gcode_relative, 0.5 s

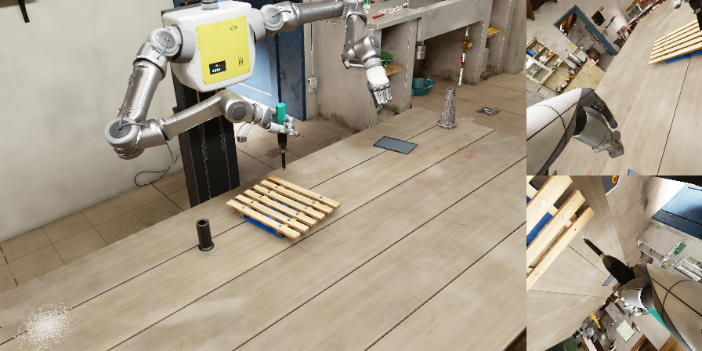R 559 -22 239, 74 63 -24, -65 59 -47, 0, tips 25 83 119, 25 77 89, 6 49 77, -12 46 76. L 557 365 201, 16 8 -98, -84 54 -9, 0, tips 18 -39 123, 19 -62 124, 7 -47 80, -11 -44 71. Base. Camera 1603 -912 876, -71 50 -50, 61 79 -7

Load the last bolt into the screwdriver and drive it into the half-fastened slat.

T1 G91 G1 X-1.5 Y-1.7 Z-28.1
T2 G91 G1 X-13.8 Y28.6 Z2.4 A-4.5 B8.0 C6.2 S0.6
